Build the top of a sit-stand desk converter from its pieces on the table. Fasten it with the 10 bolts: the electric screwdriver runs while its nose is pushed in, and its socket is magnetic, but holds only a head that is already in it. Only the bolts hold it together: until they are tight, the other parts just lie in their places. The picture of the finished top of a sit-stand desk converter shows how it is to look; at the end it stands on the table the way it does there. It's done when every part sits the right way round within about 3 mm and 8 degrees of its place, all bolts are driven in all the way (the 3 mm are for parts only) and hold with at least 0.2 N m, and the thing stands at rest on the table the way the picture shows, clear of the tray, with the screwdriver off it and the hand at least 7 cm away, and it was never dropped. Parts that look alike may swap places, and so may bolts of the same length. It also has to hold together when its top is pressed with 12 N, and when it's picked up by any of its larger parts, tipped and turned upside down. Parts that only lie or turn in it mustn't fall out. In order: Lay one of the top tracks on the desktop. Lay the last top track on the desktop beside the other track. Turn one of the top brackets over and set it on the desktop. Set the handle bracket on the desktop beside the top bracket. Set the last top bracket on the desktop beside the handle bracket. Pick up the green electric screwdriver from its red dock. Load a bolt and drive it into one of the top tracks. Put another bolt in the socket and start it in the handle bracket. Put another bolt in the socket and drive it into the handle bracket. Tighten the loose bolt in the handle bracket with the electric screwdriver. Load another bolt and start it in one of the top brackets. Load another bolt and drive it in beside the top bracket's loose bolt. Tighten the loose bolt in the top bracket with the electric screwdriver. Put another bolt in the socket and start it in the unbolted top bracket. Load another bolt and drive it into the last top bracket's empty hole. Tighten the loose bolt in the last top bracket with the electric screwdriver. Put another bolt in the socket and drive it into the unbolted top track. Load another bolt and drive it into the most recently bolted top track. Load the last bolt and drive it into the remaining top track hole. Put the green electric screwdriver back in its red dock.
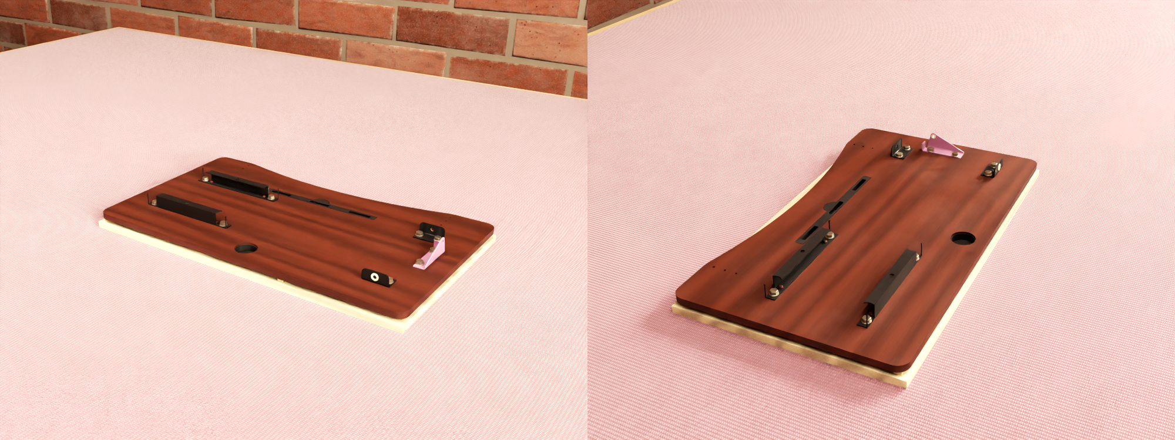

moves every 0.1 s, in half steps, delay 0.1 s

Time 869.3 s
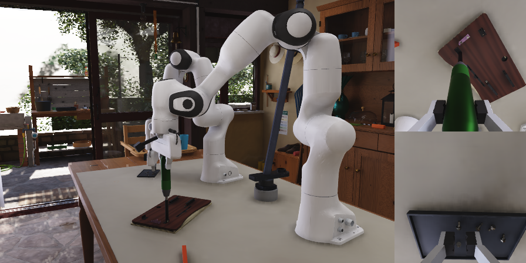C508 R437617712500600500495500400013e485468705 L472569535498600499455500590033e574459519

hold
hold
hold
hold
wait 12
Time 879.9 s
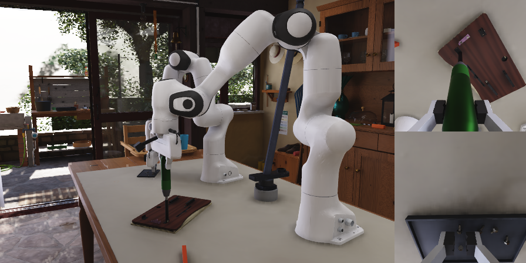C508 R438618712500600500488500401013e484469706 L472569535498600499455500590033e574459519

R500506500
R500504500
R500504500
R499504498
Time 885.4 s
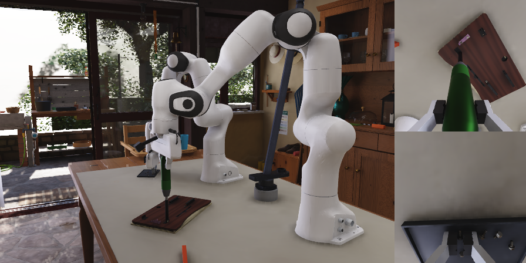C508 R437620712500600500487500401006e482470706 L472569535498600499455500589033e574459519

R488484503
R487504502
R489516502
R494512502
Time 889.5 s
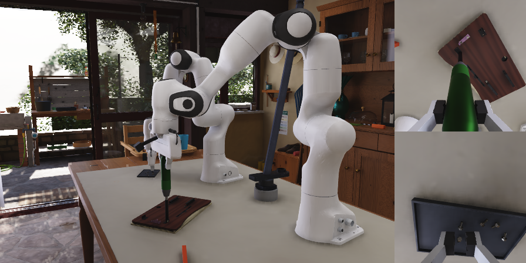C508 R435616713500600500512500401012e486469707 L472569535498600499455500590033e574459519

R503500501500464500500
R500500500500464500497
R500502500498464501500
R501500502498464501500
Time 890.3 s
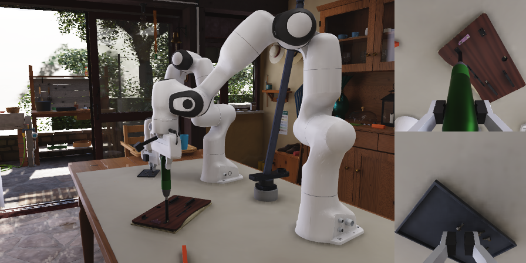C508 R435617713499600500566500424009e488469711 L472569535498600499455500589033e574459519

R500500500500466500500
R502500499500464500500
R502500499500464500500
R500500500500464500500
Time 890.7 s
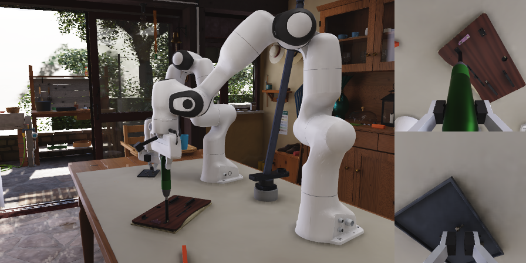C508 R436617713499600500584501445009e489470712 L472569535498600499455500589033e574459519

R501500502500464500500
R503500501500464500500
R502500499500466500500
R502500499500466500500
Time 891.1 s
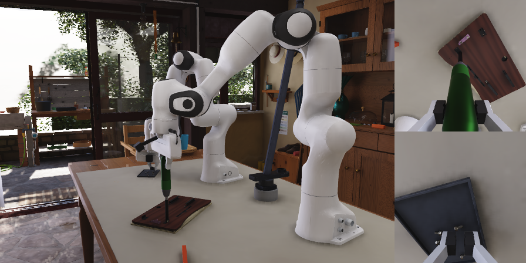C508 R436617713499600500594501467009e489470713 L472569535498600499455500590033e574459519

R500500500500464500500e509504513
R500500500500464500500
R500500500500464500500
R502500499500464500500
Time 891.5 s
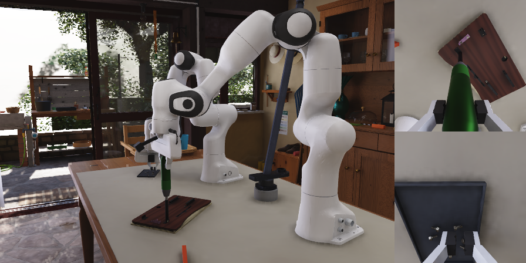C508 R435617713499600500600501497009e491470716 L472569535498600499455500590033e574459519

R503500501500464500500
R503500501500464500500
R502500499500464500500
R502500499500466500500
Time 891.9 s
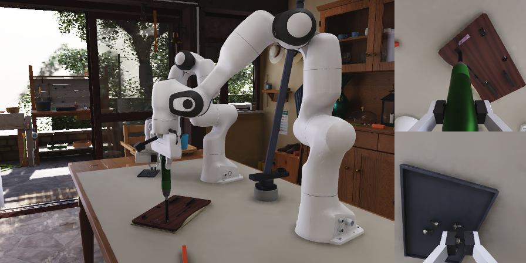C508 R436617713499600500597501525009e492471717 L472569535498600499455500590033e574459519

R502500499500466500500
R502500499500464500500
R500500500500464500500
R501500502499464498500
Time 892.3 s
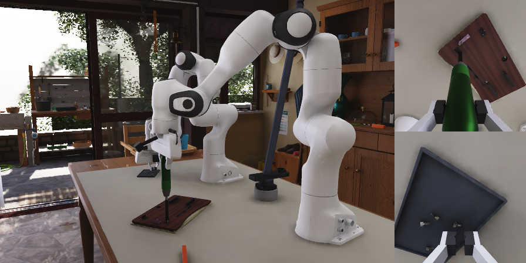C508 R436617713499600500586501550009e493471718 L472569535498600499455500589033e574459519

R501500502499464498500
R502500499500464500500e509504511
R502500499500466500500
R502498499500466500500
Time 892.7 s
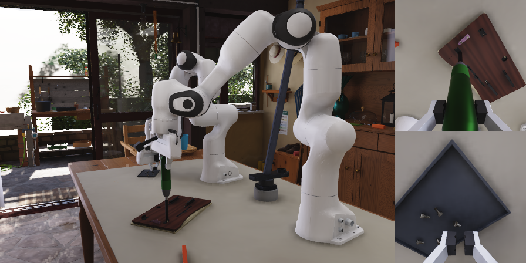C508 R436617713499600500572501570009e494471719 L472569535498600499455500589033e574459519

R500498500500464500500
R503500501500464500500
R503500501500464500500
R502500499500464500500
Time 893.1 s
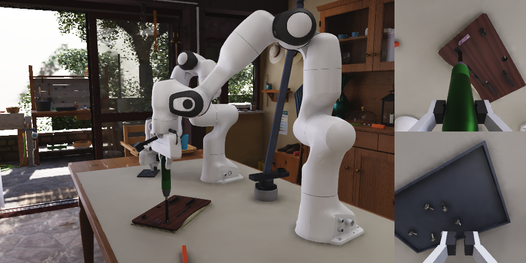C508 R436617712499600500550501586009e495472721 L472569535498600499455500590033e574459519

R500500500500464500500
R500500500500466500500
R502500499500470500500
R502500499500476500500
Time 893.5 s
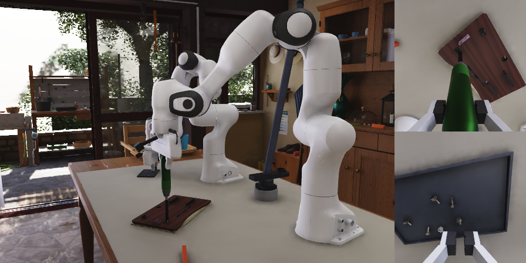C508 R436617712499600500522500598009e496472722 L472569535498600499455500590033e574459519

R500500500500486500500
hold
hold
hold
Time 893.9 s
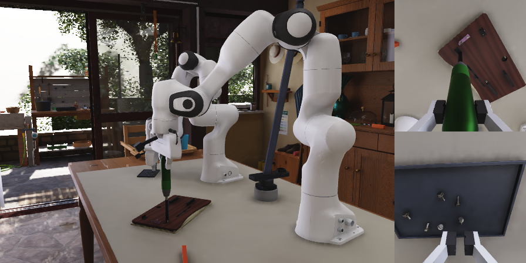C508 R437617712499600500513500599009e496472722 L472569535498600499455500589033e574459519

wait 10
R500504500
R501510502
R501514502e499514520
R500510500
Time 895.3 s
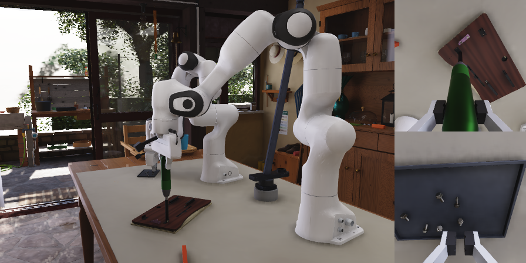C508 R437618712499600500513500599009e496474724 L472569535498600499455500590033e574459519

R500506500
R500504500
R500504500
R500504500
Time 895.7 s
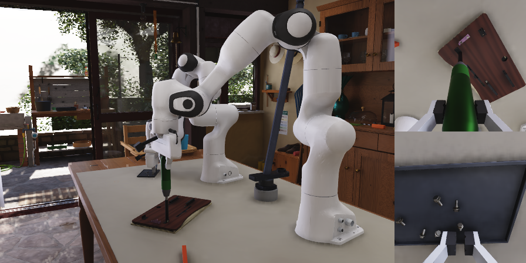C508 R437619712499600500513500599009e495475725 L472569535498600499455500589033e574459519

R500504500
hold
hold
hold
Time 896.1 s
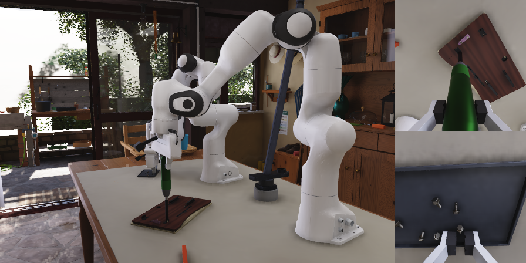C508 R437620712499600500513500599009e495475726 L472569535498600499455500590033e574459519

hold
hold
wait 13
R500500500498500501491
hold
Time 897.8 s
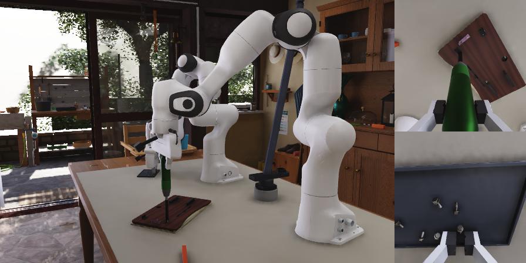C508 R437620712499600500513500599009e495475726 L472569535498600499455500590033e574459519

hold
hold
hold
hold
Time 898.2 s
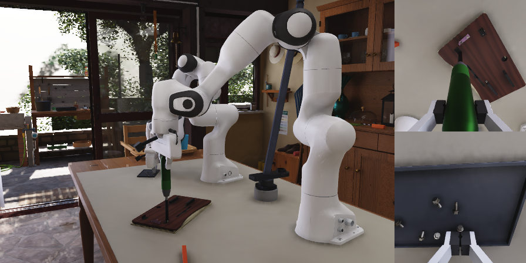C508 R437620712498600499513501599002e495475726 L472569535498600499455500590033e574459519

hold
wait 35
R500492500
R500470500
R494450494501504497500
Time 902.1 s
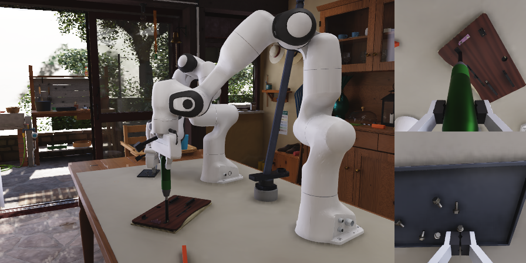C508 R437619712498600499513501599002e497473724 L472569535498600499455500589033e574459519

R476450482499514496500
R459462467497524492500
R448474458498532489500
R442482452498534489500
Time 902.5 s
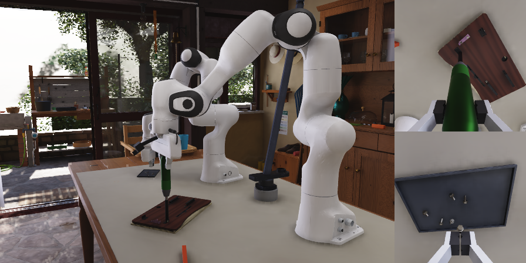C508 R431609707503600498527501596002e497468716 L472569535498600499455500590033e574459519

R443488449499532491500
R442488452501532490500
R442488452501534490500
R442486452500534488500
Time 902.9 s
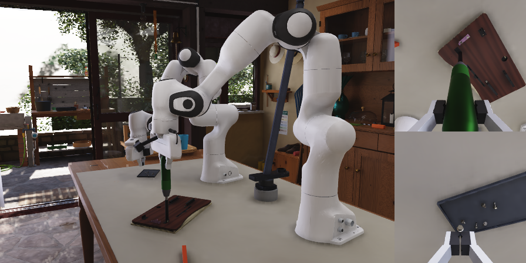C508 R418607697510599496551498586002e489471715 L472569535498600499455500590033e574459519

R444488451500534488500
R444488451502532489500e458522501
R448490450504532488500
R451490448503532491500
